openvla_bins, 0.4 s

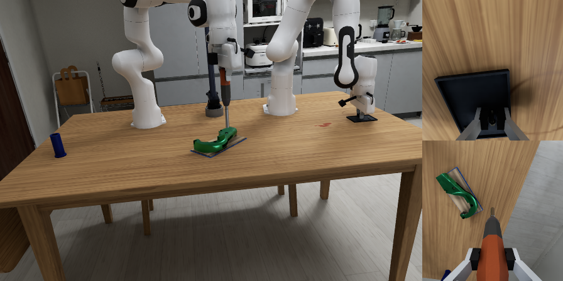R 49 -220 1032, 7 92 38, 34 33 -88, 30. L 728 -124 1478, 7 92 39, 4 -39 92, 10. Camera 519, -7 -92 -38

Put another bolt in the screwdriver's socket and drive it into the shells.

128 128 128 128 128 128 0 128 128 128 128 128 128 1
